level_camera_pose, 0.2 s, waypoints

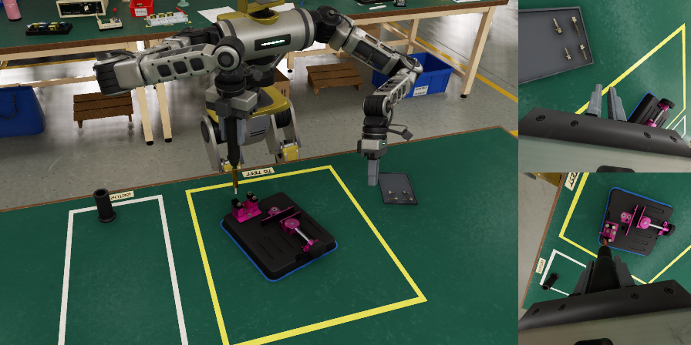R -64 572 910, 0 100 0, 88 -1 -47, 34. L 319 769 992, -1 90 -44, -46 -40 -79, 12. Base. Camera 841, 0 60 80, 100 0 0
R484643478500600500588499453034 L580692498499590456454460421012 B500500500

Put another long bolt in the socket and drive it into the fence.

R483644477500600499588499453024 L586693498500596472472473408012
